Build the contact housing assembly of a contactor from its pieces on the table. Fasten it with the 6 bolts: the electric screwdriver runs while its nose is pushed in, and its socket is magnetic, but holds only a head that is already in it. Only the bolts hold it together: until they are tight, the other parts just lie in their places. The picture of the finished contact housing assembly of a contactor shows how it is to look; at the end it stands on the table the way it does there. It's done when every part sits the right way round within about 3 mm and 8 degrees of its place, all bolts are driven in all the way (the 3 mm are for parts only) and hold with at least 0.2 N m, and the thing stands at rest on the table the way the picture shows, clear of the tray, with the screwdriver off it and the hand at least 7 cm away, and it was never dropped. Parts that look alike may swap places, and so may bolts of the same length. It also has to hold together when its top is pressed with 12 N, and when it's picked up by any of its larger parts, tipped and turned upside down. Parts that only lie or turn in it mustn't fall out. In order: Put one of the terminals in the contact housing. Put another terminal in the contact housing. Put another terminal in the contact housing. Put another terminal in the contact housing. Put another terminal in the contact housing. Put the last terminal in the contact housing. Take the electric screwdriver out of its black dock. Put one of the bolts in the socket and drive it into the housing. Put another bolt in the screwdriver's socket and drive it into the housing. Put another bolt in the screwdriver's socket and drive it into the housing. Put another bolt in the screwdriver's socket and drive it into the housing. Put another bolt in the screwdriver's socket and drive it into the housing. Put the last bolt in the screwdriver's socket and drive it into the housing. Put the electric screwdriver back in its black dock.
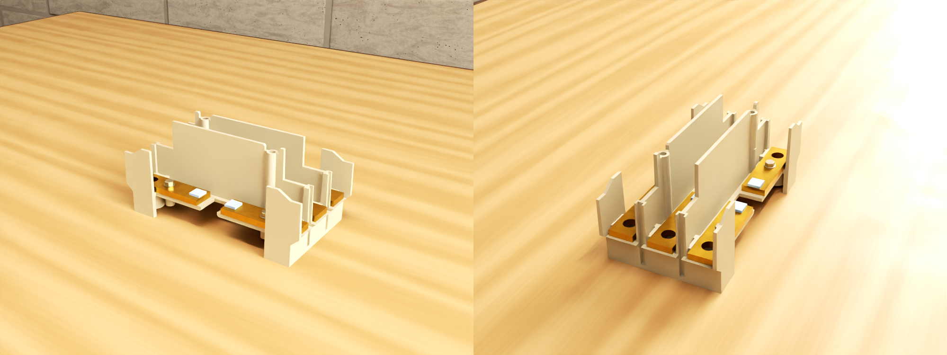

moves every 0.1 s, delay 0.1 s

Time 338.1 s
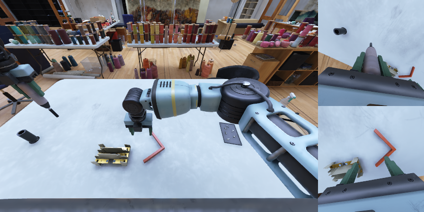C545 R476613321500600500600500498076e550544304 L360573345500600500595500532036e365526268 E500545

hold
hold
hold
hold
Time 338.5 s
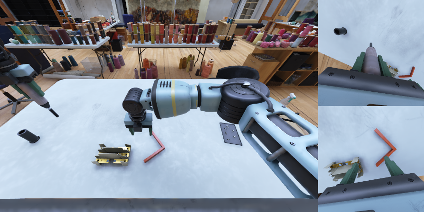C545 R476613321500600500600500498076e550544305 L360573345500600500595500532036e366526268 E500545

hold
hold
hold
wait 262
R500500500500500500488
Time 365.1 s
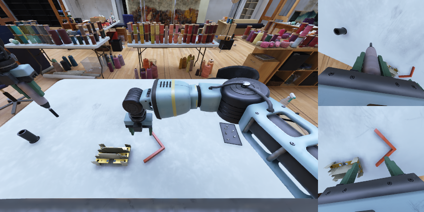C545 R476613321500600500600500498076e550544305 L360573345500600500595500532036e366526268 E500545

R503500500500502500500 L504499499500499500500
R506500500500506500466 L510499498500497500500
R514502501500513500500 L520499497500494500500
R523504502500521500463 L531500496500492500500
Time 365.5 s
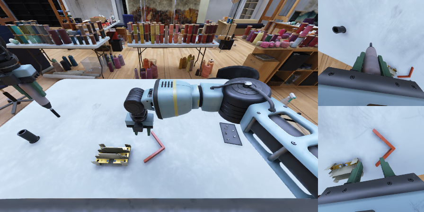C545 R478613321500600500600500492043e551544305 L363573345500600500594500535036e366526268 E500545

R529506502500527500500 L541501495500494500500
R532506502500531500491e529499500 L548500494
R533506503500532500500 L550499493500503499500
R532506504500532500500 L550498493500508499500
